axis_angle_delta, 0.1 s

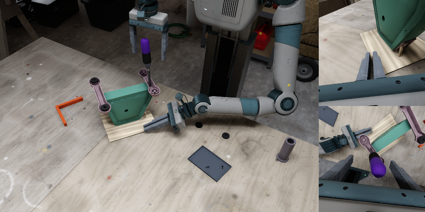R 490 -125 340, 1 0 -100, 17 -99 0, 110. L 584 -81 21, 56 -69 -46, -78 -63 0, 8. Base. Camera 1266 411 976, -61 -38 -70, -53 84 0

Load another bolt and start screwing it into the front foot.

right position: 0.3 0.0 -0.1; rotation: -0.05 1.00 -0.02 0.1; gripper: 7.0
left position: -0.3 0.4 -3.2; rotation: 0.81 0.59 0.05 4.8; gripper: 0.9
base: 0.0 0.0 0.0
